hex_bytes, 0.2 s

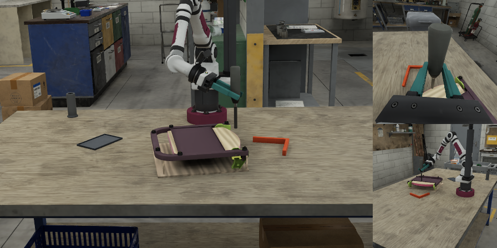R 159 422 1681, 86 41 -31, -34 1 -94, 34. Camera 635, -1 29 96, 100 3 0

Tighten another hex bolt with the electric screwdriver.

8889E79066EB7F187DFFD
